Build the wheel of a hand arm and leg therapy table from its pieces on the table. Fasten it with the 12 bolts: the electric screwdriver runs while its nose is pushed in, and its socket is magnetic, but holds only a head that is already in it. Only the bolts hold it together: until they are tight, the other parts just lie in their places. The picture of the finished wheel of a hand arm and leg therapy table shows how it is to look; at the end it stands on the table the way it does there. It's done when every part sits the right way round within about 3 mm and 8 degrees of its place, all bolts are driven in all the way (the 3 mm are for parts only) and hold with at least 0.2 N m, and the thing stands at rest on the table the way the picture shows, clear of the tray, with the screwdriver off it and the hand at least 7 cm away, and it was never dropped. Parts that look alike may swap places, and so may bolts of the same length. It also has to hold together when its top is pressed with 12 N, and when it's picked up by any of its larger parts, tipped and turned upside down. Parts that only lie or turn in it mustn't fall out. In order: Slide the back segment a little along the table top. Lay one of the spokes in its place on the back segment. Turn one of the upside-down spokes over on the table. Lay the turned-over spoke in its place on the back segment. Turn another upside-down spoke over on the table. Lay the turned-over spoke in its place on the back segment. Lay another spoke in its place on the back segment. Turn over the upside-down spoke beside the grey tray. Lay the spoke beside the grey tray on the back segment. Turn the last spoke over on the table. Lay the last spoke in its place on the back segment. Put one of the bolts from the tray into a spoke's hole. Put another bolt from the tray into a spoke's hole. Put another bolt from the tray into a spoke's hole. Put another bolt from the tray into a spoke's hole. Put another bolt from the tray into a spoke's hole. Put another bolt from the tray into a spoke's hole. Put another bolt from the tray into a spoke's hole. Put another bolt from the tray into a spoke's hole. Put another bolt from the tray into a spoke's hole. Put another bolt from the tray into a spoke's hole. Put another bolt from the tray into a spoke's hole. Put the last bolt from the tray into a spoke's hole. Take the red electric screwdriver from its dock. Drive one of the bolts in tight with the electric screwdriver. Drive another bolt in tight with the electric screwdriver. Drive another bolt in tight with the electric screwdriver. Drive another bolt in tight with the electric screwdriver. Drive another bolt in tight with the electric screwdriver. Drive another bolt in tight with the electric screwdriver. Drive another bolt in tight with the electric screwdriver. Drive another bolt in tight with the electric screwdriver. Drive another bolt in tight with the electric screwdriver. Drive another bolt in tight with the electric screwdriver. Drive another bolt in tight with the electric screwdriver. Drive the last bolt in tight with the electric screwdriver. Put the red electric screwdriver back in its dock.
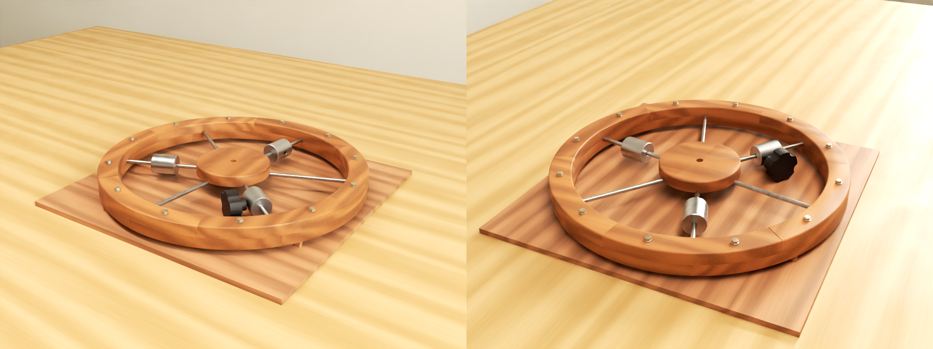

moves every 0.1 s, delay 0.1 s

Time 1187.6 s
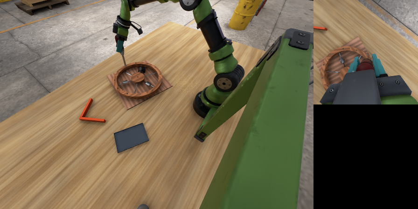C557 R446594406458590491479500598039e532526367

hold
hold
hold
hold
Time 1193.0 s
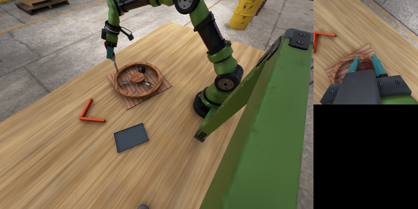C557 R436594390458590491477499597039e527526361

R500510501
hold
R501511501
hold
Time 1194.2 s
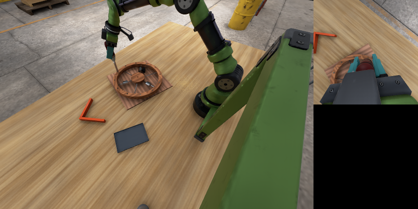C557 R436594390458590491478499598039e527526361

hold
Re501503507
hold
hold
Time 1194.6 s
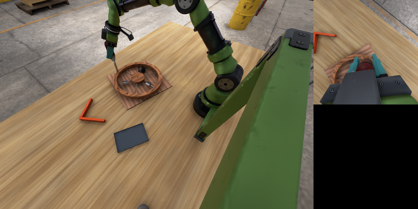C557 R436594390458590491478499598039e528526362

hold
hold
hold
hold
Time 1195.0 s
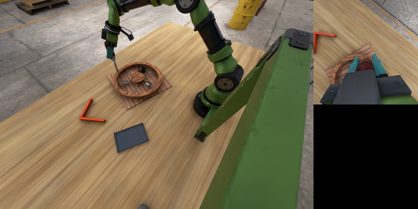C557 R436594390458590491478499598039e528526362

hold
hold
hold
hold
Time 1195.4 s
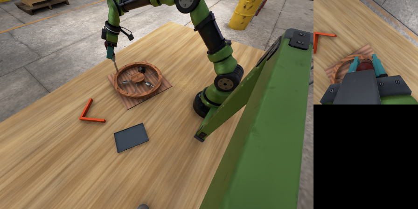C557 R436594390458590491478499598039e528526362

hold
hold
hold
hold
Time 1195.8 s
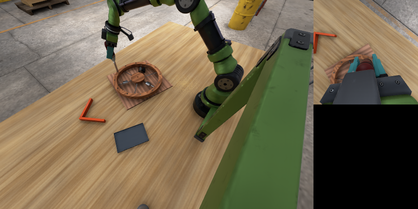C557 R436594390458590491478499598039e528526362

hold
hold
hold
hold
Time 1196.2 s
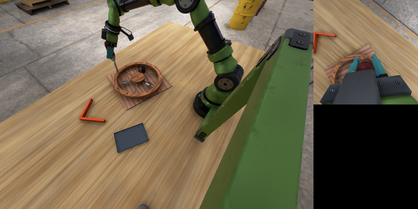C557 R436594390458590491478499598039e528526362

hold
hold
hold
hold
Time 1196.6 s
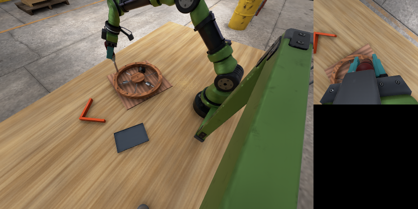C557 R436594390458590491478499598039e528526362

hold
hold
hold
hold
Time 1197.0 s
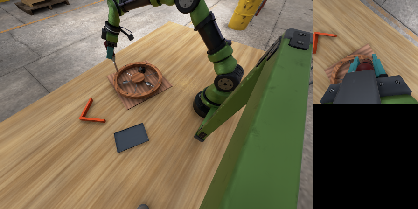C557 R436594390458590491478499598039e528526362

hold
hold
hold
hold
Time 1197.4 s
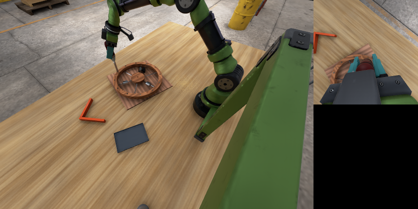C557 R436594390458590491478499598039e528526362

R500507501
R500500501
R501494501
R501489500
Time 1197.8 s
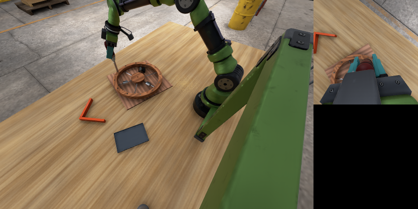C557 R435593390458590491478500597039e528526362

R502483496
R504481490500498499500
R507484478500495499500
R510486465501491499500
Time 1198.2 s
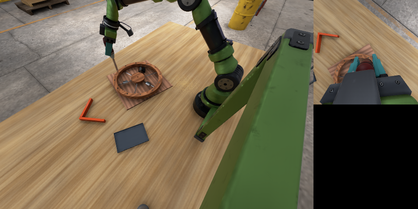C557 R437586385459591490475499597039e531522359

R512487455501489500500
R515488451501488499500
R516489449501487499500
R516490448501487499500
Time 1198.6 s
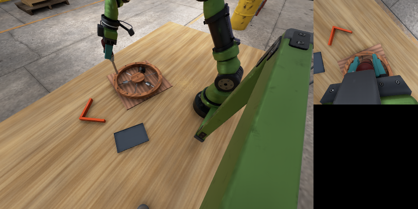C557 R443582368462591486460498592039e538514351

R516491448501487498500
R516493449501486498500
R515495448500486499500
R514495449500486499500
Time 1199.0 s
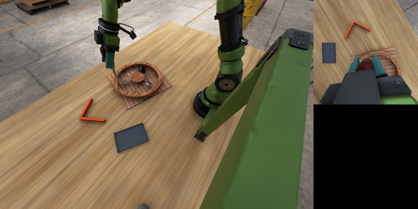C557 R450579345467592480442497582039e545509344

R515494449500485499500
R517494449500485498500
R518495449500485498500
R516495448500485499500
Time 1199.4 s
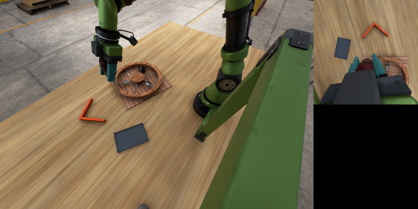C557 R457577323474593473426498567039e548507338

R515494447500484499500
R514492446500483499500
R513493446500483499500
R514495446499483499500
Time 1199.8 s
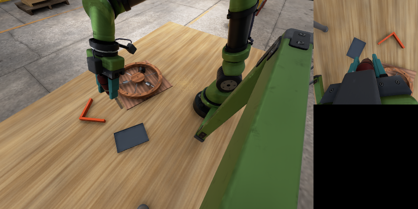C557 R463574299482593468412499547039e547507334

R514495447499484499500
R514496449499484500500
R513496450499485500500
R512496450499486499500
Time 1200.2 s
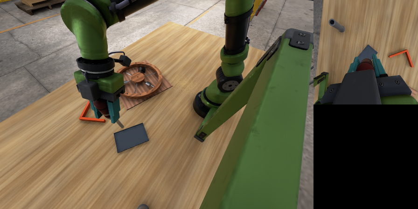C557 R469573277492593464403500524039e543509330

R512495449499486499500
R512493448498487500500
R512493447498487500500
R512494448498487500500
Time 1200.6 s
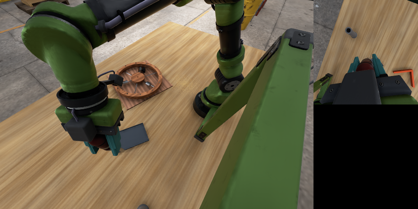C557 R475570251501592462400502501039e534514323

R513495448498487500500
R514496449498486501500
R519498452498484501500
R525500457498483500500e488517477
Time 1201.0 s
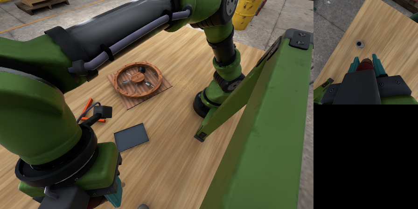C557 R481569232508592461402501482039e527521311

R526504465498485500500e488515486
R523509475498489501500e489512494
R516511485498493501500
R508511494
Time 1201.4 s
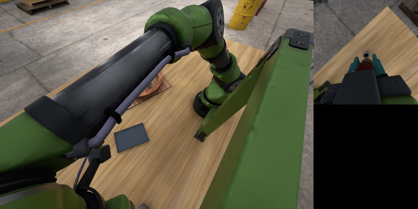C557 R491572218515591461407499462039e523526306

R502510499
R500510501
R500512501
R500517501
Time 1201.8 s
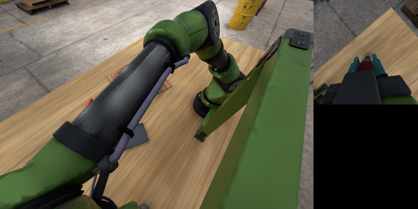C557 R492578217516590460408499461039e522527307

R500523500
R500529500
R500530500
R499528500
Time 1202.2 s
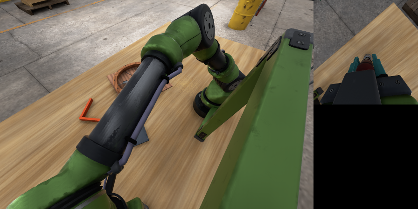C557 R492588217516590460408499461039e520529308

R499521500
R500513500
R501509500
R501508500
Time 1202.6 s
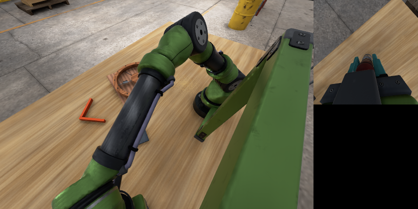C557 R492597217516590460408499462039e518531308

R500508501
R499507501
R499505501
hold
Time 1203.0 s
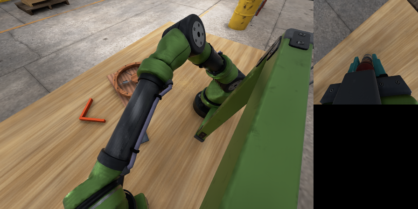C557 R492600217516590460408499461039e517532308

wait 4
R500500501501500500531
hold
hold
hold
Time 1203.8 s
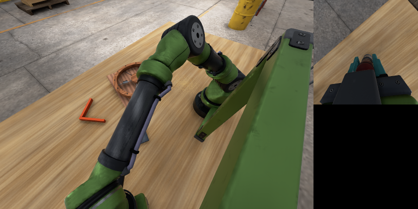C557 R492601217516590460408499461049e517532308

R500500500
hold
R500500500
R497498506
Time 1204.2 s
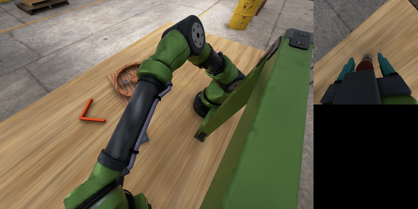C557 R492600217516591461408499461070e517532308

R494496512
R492493519
R491491525
R490491527
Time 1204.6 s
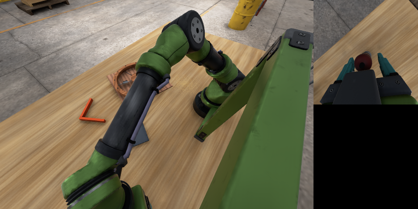C557 R490598223516591461408499461070e518530314

R490492526
R492493520e499497516
R495495514
R497497507
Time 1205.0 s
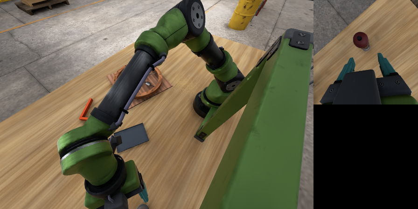C557 R486595233516590460408499461070e518528321

hold
hold
hold
hold
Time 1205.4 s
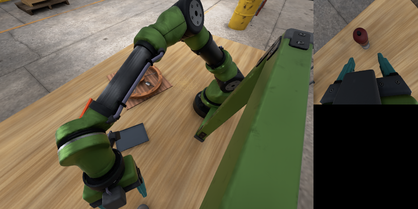C557 R485594234516591461408499461070e518528321

hold
hold
hold
hold
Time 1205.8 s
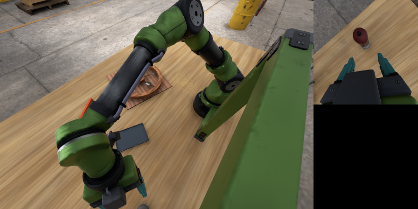C557 R485594234516591461408499461070e518528321

hold
hold
hold
hold
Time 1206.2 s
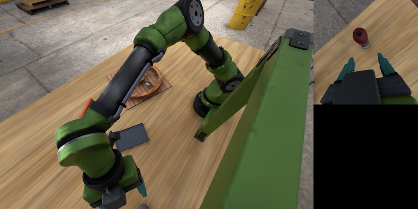C557 R485594234516591461408499461070e518528321

done
